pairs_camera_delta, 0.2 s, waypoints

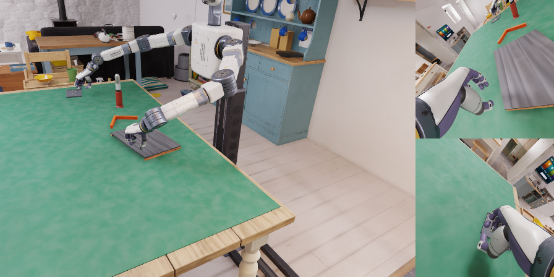R -814 -322 1966, -7 88 46, -92 12 -37, 6, tips 17 32 106, 18 63 107, 6 43 74, -10 40 66, -21 39 59. L -311 25 1315, -18 80 57, 82 44 -36, 36, tips 15 -21 125, 23 -72 125, 6 -73 126, -10 -40 66, -21 -39 60. Base. Camera 733, 6 -88 -46

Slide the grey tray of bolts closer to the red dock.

R: position x=-1 y=+1 z=+1 rotation rx=-0.1 ry=+0.0 rz=-0.1 grip=+1 thumb thumb_x=+0 thumb_y=+0 thumb_z=+0 index index_x=+0 index_y=+0 index_z=+0 middle middle_x=+0 middle_y=+0 middle_z=+0 ring ring_x=+0 ring_y=+0 ring_z=+0 little little_x=+0 little_y=+0 little_z=-1 | L: position x=-1 y=+0 z=+0 rotation rx=-0.1 ry=+0.0 rz=-0.1 grip=-1 thumb thumb_x=+0 thumb_y=+0 thumb_z=+0 middle middle_x=+0 middle_y=+0 middle_z=+0 ring ring_x=+0 ring_y=+0 ring_z=+0 little little_x=+0 little_y=+0 little_z=+0 | base forward=+0 left=-53 turn_left=-0.1
